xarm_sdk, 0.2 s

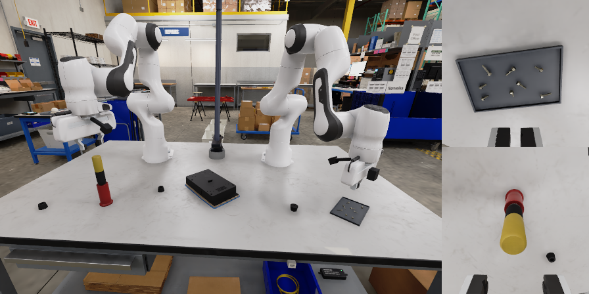R 514 -408 250, 0 0 -100, 94 -34 0, 45. L 491 547 107, 0 0 -100, -64 76 0, 8. Camera 1169 94 487, -94 -6 -34, -6 100 1
right.set_servo_cartesian([513.9, -408.1, 249.8, 180.0, 0.0, 70.0])
right.set_gripper_position(482)
left.set_servo_cartesian([491.2, 547.3, 107.1, 179.8, 0.0, -139.9])
left.set_gripper_position(87)

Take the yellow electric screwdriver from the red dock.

right.set_servo_cartesian([514.5, -407.3, 247.8, 179.9, 0.0, 70.0])
left.set_servo_cartesian([493.0, 549.7, 103.1, 179.8, 0.0, -138.9])
left.set_gripper_position(97)
